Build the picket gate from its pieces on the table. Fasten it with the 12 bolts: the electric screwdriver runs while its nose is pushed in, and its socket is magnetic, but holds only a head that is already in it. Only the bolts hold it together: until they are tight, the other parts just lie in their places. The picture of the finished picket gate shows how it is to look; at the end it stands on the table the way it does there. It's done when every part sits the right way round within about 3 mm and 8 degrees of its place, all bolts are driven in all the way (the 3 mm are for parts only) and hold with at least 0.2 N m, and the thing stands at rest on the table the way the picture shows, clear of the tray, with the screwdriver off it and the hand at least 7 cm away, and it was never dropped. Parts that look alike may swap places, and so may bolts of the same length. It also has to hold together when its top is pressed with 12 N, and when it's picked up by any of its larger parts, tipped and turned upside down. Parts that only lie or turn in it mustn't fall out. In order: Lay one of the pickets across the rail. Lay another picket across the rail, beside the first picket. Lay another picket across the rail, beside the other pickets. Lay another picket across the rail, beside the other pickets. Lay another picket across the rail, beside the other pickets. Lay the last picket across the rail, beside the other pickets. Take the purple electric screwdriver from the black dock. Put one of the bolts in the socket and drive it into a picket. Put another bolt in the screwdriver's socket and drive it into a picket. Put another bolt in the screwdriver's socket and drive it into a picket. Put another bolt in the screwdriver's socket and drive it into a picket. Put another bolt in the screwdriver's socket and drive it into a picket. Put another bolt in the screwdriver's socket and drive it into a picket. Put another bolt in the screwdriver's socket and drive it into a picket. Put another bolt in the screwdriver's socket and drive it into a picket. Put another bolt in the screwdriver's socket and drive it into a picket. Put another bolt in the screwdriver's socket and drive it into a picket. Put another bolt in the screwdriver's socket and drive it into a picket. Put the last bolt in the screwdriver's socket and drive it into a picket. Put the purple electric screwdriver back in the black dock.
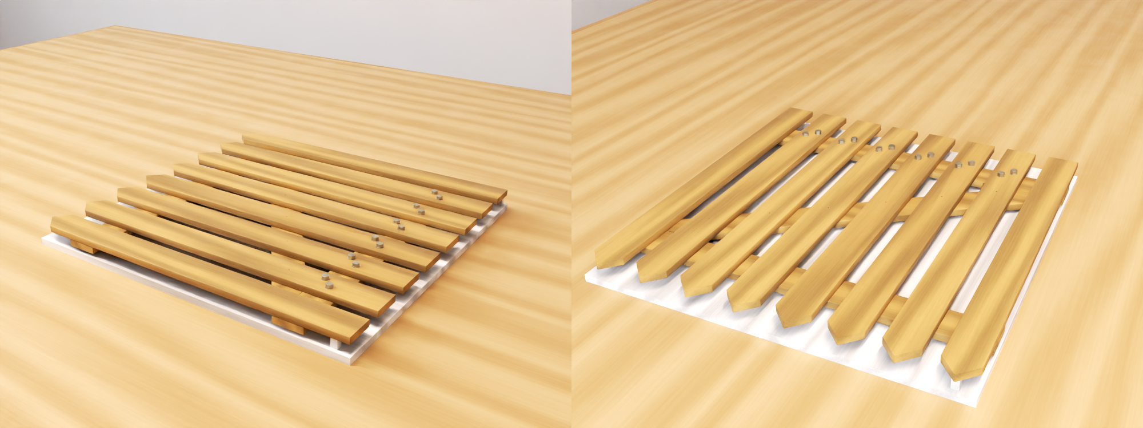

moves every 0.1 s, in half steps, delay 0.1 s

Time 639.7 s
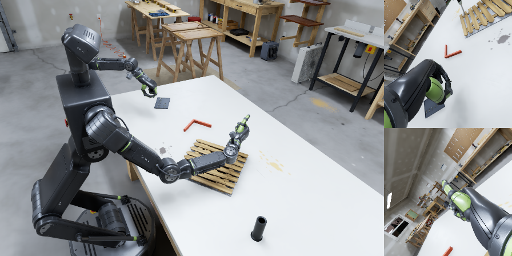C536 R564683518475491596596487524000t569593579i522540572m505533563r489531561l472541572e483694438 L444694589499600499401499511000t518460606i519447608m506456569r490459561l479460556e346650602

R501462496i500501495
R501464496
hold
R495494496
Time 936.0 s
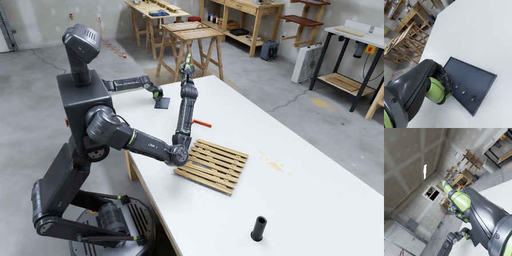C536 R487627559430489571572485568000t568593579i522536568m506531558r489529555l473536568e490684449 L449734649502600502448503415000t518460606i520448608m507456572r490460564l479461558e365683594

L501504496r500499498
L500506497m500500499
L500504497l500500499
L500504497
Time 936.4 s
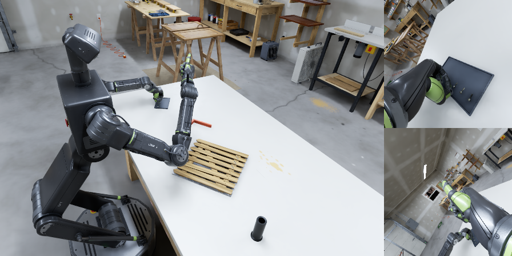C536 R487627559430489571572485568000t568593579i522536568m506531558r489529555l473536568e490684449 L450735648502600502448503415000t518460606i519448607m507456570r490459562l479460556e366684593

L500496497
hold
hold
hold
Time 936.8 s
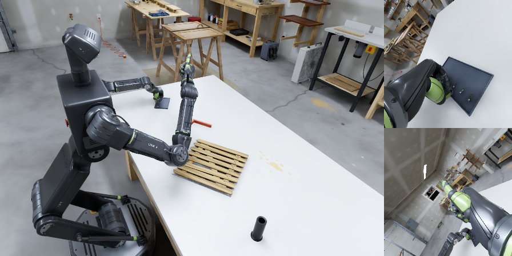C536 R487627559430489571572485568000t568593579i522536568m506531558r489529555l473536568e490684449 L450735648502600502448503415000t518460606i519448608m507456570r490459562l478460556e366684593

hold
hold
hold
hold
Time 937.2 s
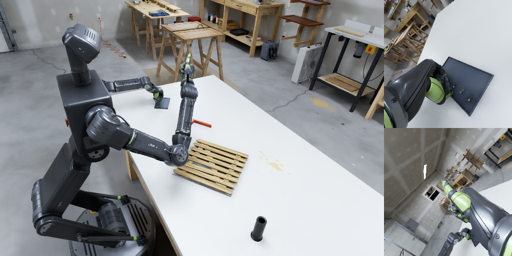C536 R487627559430489571572485568000t568593579i522536568m506531558r489529555l473536568e490684449 L450735648502600502448503415000t518460606i519448608m507456570r490459562l478460556e366684593

L500498497
L503498497
L505498497
L511498496
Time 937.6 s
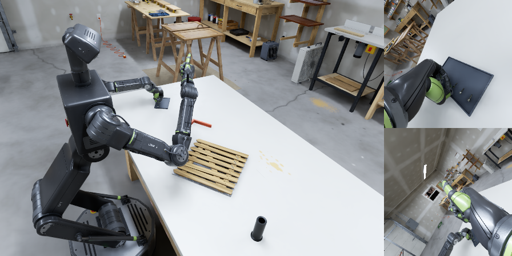C536 R487627559430489571572485568000t568593579i522536568m506531558r489529555l473536568e490684449 L450735648502600502448503415000t518460606i519448608m507456570r490459562l478460556e366684593

L515498497
L518498497
L518496497
L520496498
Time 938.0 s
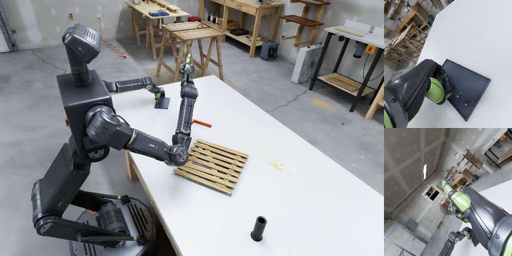C536 R487627559430489571572485568000t568593579i522536568m506531558r489529555l473536568e490684449 L454736648502600502448503415000t518460606i519448608m507456570r490459562l478460556e370685593

L517496498
L515494497
L512488495
L508480491502502501500
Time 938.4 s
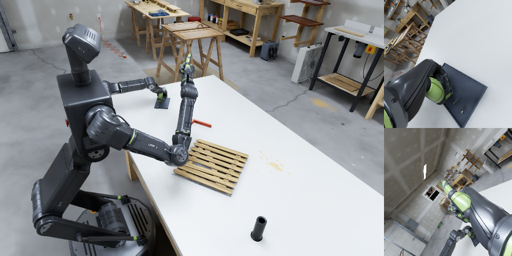C536 R487627559430489571572485568000t568593579i522536568m506531558r489529555l473536568e490684449 L458735648502600502448503415000t518460606i519448608m507456570r490459562l478460556e374686593

L499470479502510501500t500501500i500499500m500500501r500500501l501500501
L491462464500520500500t500504500i500494500m500500502r500500502l500500502
L483456448500530500500t500507501i499492500
L482452436500536500500t500506500m499500502r500500502l500500502
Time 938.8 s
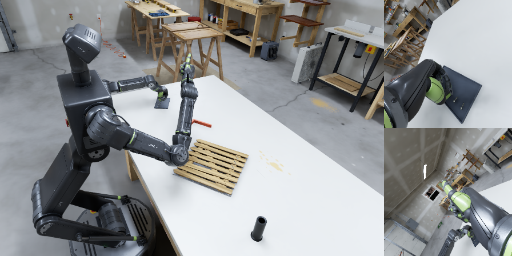C536 R488627559430489571572485568000t568593579i522536568m506531558r489529555l473536568e490684449 L458730644502600502442503419000t518461606i519446608m507456571r490459563l479460557e370684594

L483450429499538502500t500503500m499500503r500500502
L481450428499538502500m500500502
L481452428499540502500l500501501
L481452428497540500500r500501501
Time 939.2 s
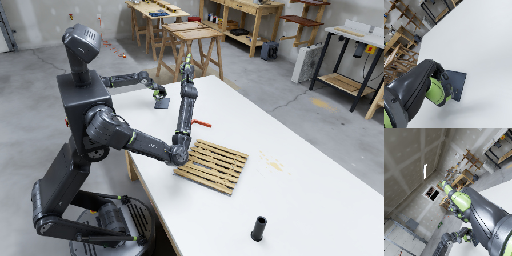C536 R487627559430489571572485568000t568593579i522536568m506531558r489529555l473536568e490684449 L454719628502600502420502440003t518466606i518440608m506456574r490459565l478460559e357676597

L481450428497540500500l501501501
L480450429497540503500
L483450429499540502500
L484450428497540500500
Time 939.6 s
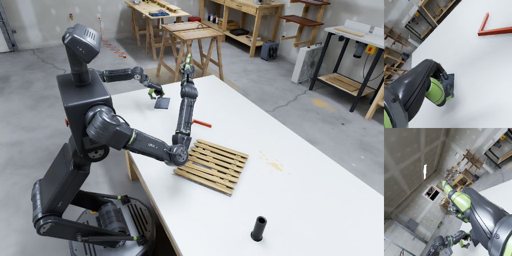C536 R487627559430489571572485568000t568593579i522536568m506531558r489529555l473536568e490684449 L450709613500600501406501466003t518466606i518439608m507456574r490460566l479461560e350666599

L484450428497538500500
L483452429499538502500
L482454431499538502500
L484458438499534502500
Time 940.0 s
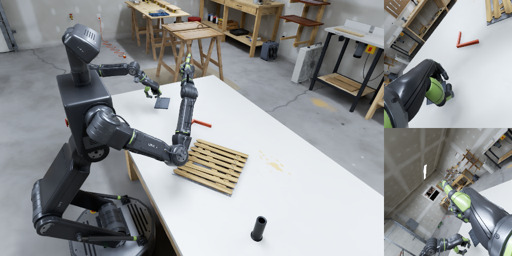C536 R487627559430489571572485568000t568593579i522536568m506531558r489529555l473536568e490684449 L447701599500600500400500491003t518466606i518439608m507456574r490460566l479461560e347660600

L488466454499526502500
L491476470497516500500
L496488483497508500500
hold
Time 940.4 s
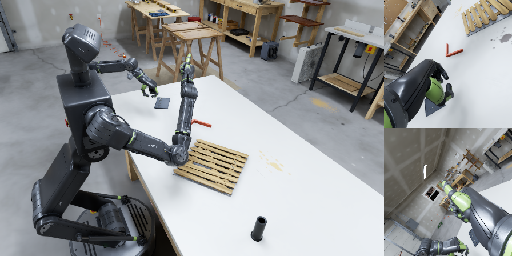C536 R487627559430489571572485568000t568593579i522536568m506531558r489529555l473536568e490684449 L444694589499600499401500511003t518466606i518439608m507456574r490460566l479461560e346656601

L500498497500500500500
hold
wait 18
L499500502500498500500i500501499
L500504510500492500500t500498499i500502499m500500498r500499498l500499498
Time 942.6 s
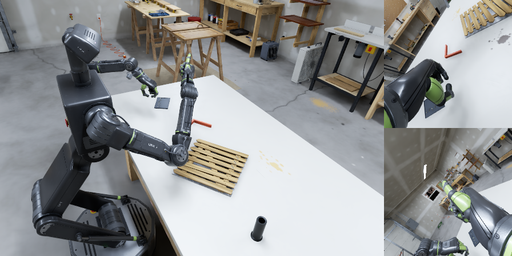C536 R487627559430489571572485568000t568593579i522536568m506531558r489529555l473536568e490684449 L444694589499600499401499511003t518466606i518439608m507456574r490460566l479461560e346657601

L501512524501484498500m500500497r500500497
L501522540501474498500m500500497r500500497l500500498
L501528550500468500500i500501500m500500498r500500498l500500498
L501532555500464500500r500499498
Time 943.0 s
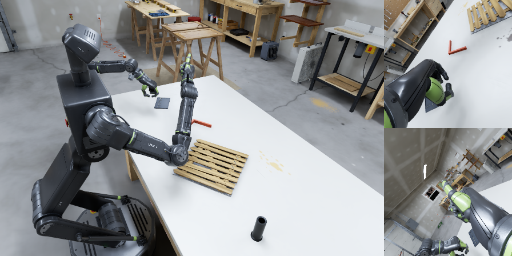C536 R487627559430489571572485568000t568593579i522536568m506531558r489529555l473536568e490684449 L445697594500600499400500500001t518465605i518441607m507456571r490460564l479461558e345656601

L501534555501462498500m500500499
L501532555503464500500i500501500
L501530555503464500500t500499500
L501532558501464498500
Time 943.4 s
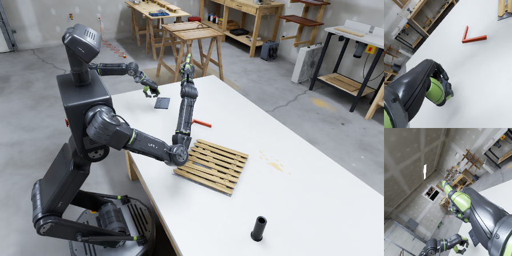C536 R487627559430489571572485568000t568593579i522536568m506531558r489529555l473536568e490684449 L445705609500600499405500470000t518464605i518442607m507456570r490459562l479461556e345660600

L500534557501462498500
L501532555503462500500i500501500
L501530555503464500500
L501530555503464500500
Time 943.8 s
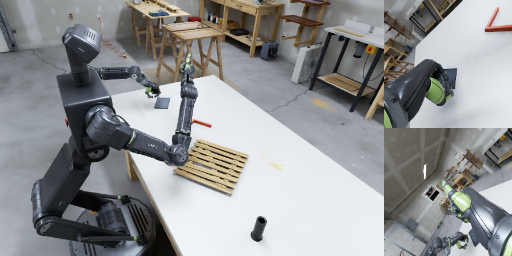C536 R487627559430489571572485568000t568593579i522536568m506531558r489529555l473536568e490684449 L445712620501600500415501448000t518464605i519443607m507456570r490459562l479461556e348666599

L501530555503464500500t500499500
L501532555503464500500
L503532557501464498500
L501532555501462498500
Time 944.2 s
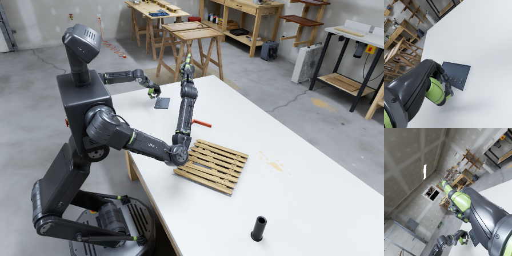C536 R487627559430489571572485568000t568593579i522536568m506531558r489529555l473536568e490684449 L446719633501600501432501427000t518463605i519443607m507456570r490459562l479461556e353674597

L501530555503462500500i500501500
L501530555503464500500
L502528554503466500500
L499528551503466500500t500499500
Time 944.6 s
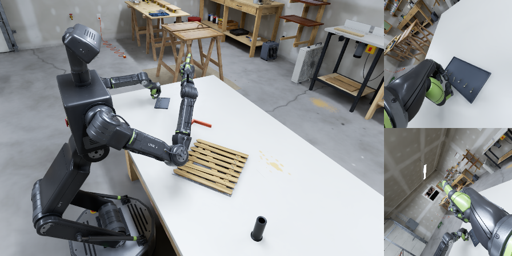C536 R487627559430489571572485568000t568593579i522536568m506531558r489529555l473536568e490684449 L446727645501600501454502411000t518463605i519444607m507456570r490459562l479461556e362681595

L498524540503472500500
L500516526501482498500i500501500
L500508513501490498500
L499504504t500500501i500500501m500501504r500501503l501501503
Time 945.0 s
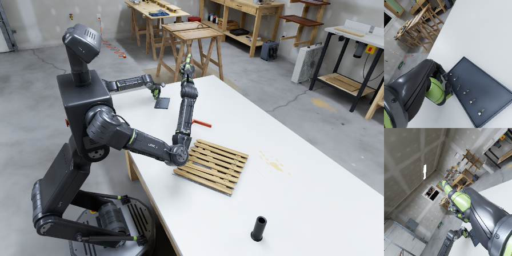C536 R487627559430489571572485568000t568593579i522536568m506531558r489529555l473536568e490684449 L446733655501600502474502403000t518462605i519444607m507456570r490459562l479461556e371684593

hold
L500498497r500501503l500500502
L500500497m499499502r500500502l500499501
hold
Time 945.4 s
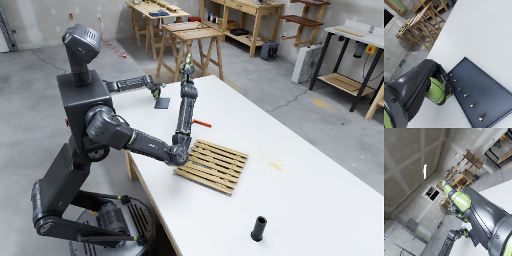C536 R487627559430489571572485568000t568593579i522536568m506531558r489529555l473536568e490684449 L446734656501600503475503403000t518462606i519444608m507457573r490460565l479461559e371685593

hold
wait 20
L500498497t499496500i500505499
L504498495
L506496492t500496500
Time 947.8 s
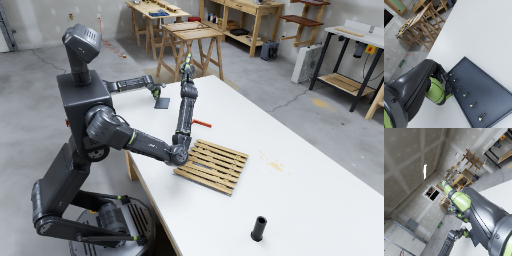C536 R487627559430489571572485568000t568593579i522536568m506531558r489529555l473536568e490684449 L446734655501600503475503403000t517460606i519446608m506456574r490460566l479461560e371685593

L508496491t500499499m500500499r500500499l500500499
L508496491t501499499m500500497r500500498l500500498
L509498492i501503499r500500497l500500498
L506498492m500500497l500500498
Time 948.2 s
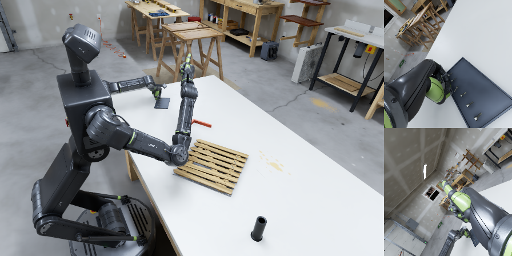C536 R487627559430489571572485568000t568593579i522536568m506531558r489529555l473536568e490684449 L448734654501600503475503403000t518459606i519447608m506456572r490460565l479461558e373686593

L504502493t500498499r500499498
L501506496l500500499
L500506497r500499499
L498504499
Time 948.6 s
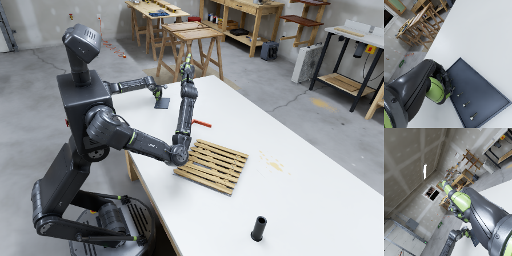C536 R487627559430489571572485568000t568593579i522536568m506531558r489529555l473536568e490684449 L449735654502600503475503403000t518459606i520448608m506456570r490459562l478460557e373686592

L498496499
hold
hold
hold
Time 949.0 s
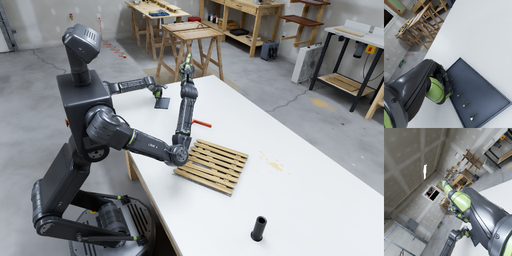C536 R487627559430489571572485568000t568593579i522536568m506531558r489529555l473536568e490684449 L449735654502600503475503403000t517459606i520448608m506457570r490459562l478461556e373686592

Lm500500499l501500499
hold
hold
hold
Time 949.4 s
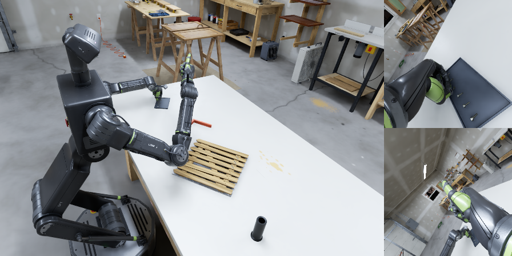C536 R487627559430489571572485568000t568593579i522536568m506531558r489529555l473536568e490684449 L449735654501600503475503403000t517459606i520448608m506456569r490459562l479461556e373686592

L500498497
L501498496
L507498495
L511498493
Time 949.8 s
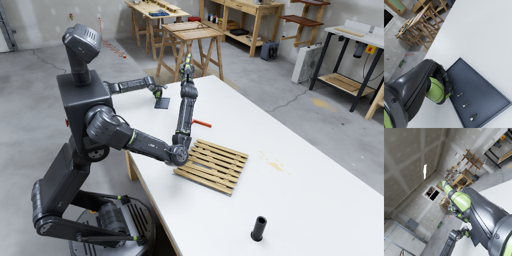C536 R487627559430489571572485568000t568593579i522536568m506531558r489529555l473536568e490684449 L449735654501600503475503403000t517459606i520448608m506457569r490459562l479461556e373686592

L514498493
L516498493
L518498494
L518496494
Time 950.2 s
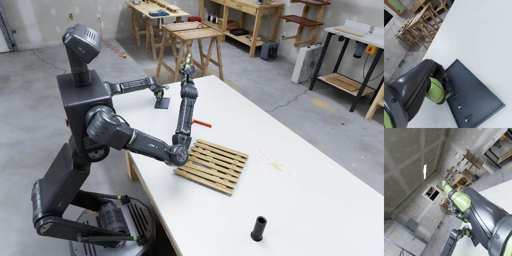C536 R487627559430489571572485568000t568593579i522536568m506531558r489529555l473536568e490684449 L452735653501600503475503403000t517459606i520448608m506457569r490459562l479461556e376687592

L516496493
L514496493
L511492493
L509486492500502500500i500501499
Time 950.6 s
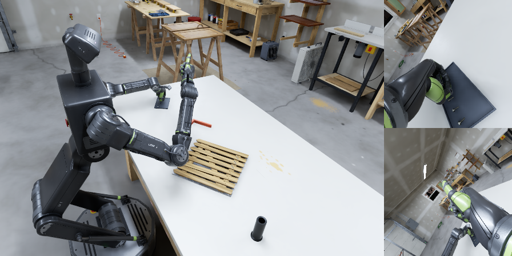C536 R487627559430489571572485568000t568593579i522536568m506531558r489529555l473536568e490684449 L456735652501600503475503403000t517459606i520448608m506457569r490459562l479461556e380687591

L504478485500506500500t500501499i499498499m500500502r500500501l500500501
L498472477500512500500t500505500i499494500m500500504r500500502l500500502
L491466467500522500500t500507501i499492500m500500502l500501503
L488462454500530500500t500506500m500500502r500500502l500500502
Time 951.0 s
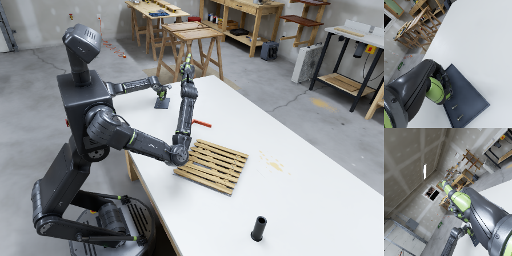C536 R487627559430489571572485568000t568593579i522536568m506531558r489529555l473536568e490684449 L457731648502600502469503405000t517462606i519444608m506457572r490459563l479461557e376686592

L489462447500534500500t500503500m500500502r500500502l500500502
L487462443499536502500
L487462443499536502500r500501501
L487462443499536502500
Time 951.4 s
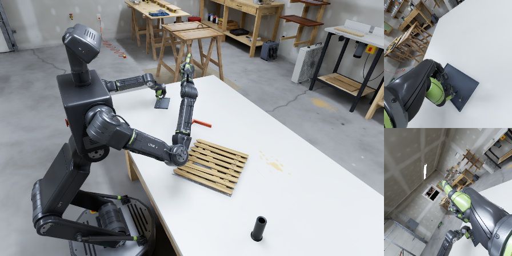C536 R487627559430489571572485568000t568593579i522536568m506531558r489529555l473536568e490684449 L455724639502600502448503414003t517466606i518439608m506457574r490459565l479461559e368684594

L487464443499536502500
L487464443499538502500
L487462443499538502500
L489462444497536500500
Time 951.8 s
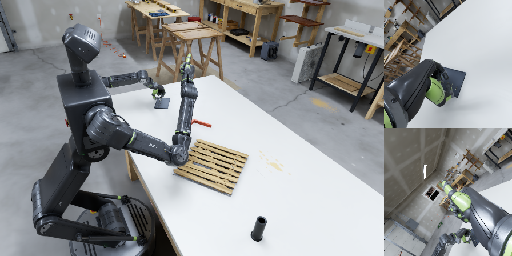C536 R487627559430489571572485568000t568593579i522536568m506531558r489529555l473536568e490684449 L452717627501600502427502432003t517467606i518439608m506457574r490460566l479461560e358678596

L489464444497536500500
L487464443499536502500e473458511
L486462445499536502500
L486462445497536500500
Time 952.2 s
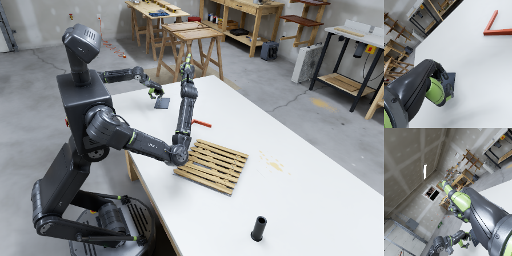C536 R487626559430489571572485568000t568593579i522536568m506531558r489529555l473536568e490683449 L450709613500600501410501457003t517467606i518439608m506457574r490460566l479461560e351668599

L487464443498538499500
L487464443500538500500
L487462443499536502500
L489462444499534502500
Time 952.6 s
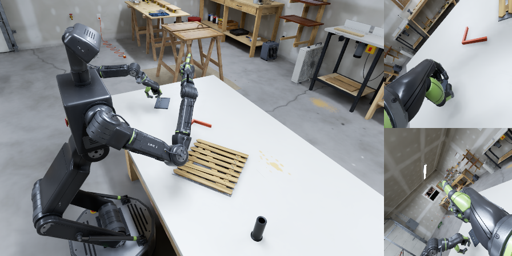C536 R487627559430489571572485568000t568593579i522536568m506531558r489529555l473536568e490684449 L448703603500600500402500480003t517467606i518439608m506457574r490460566l479461560e347662600

L489464447499534502500
L488468451499532502500
L491476464497524500500
L493484476498514499500
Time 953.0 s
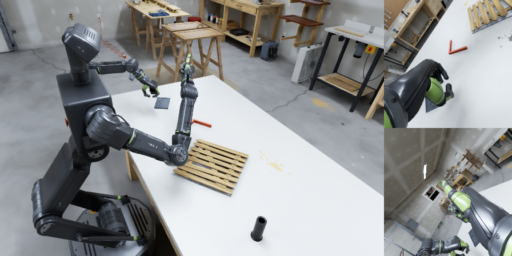C536 R487627559430489571572485568000t568593579i522536568m506531558r489529555l473536568e490684449 L445695591499600500400499507003t517467606i518439608m506457574r490460566l479461560e347657601

L497492487500506500500
hold
L500498497
hold
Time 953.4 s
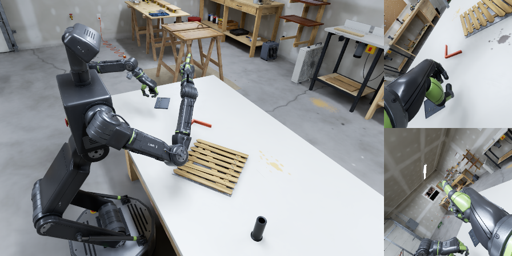C536 R487627559430489571572485568000t568593579i522536568m506531558r489529555l473536568e490684449 L445694589499600499401500512003t517467606i518439608m506457574r490460566l479461560e347657601

hold
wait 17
L499498502500498500500i500501500
L500504510500494500500t500498499i500502499m500500499r500500499l500500499
L499512520500486500500m500500497r500500498l500500498
